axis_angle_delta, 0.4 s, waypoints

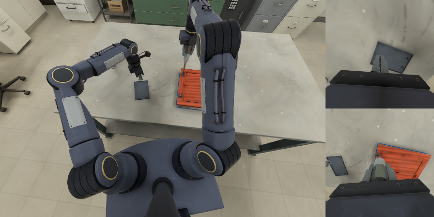R 611 -245 202, 1 0 -100, -1 -100 0, 34. L 595 46 61, 0 -10 -99, -97 -24 3, 2. Base. Camera 36 -10 687, 45 -7 -89, -16 -99 0

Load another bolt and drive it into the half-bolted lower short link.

right position: 0.0 -0.1 -0.5; rotation: 0.35 0.93 0.15 0.1; gripper: 0.1
left position: -0.6 -2.9 0.4; rotation: -0.40 0.21 0.89 31.2; gripper: 0.0
base: 0.0 0.0 0.0
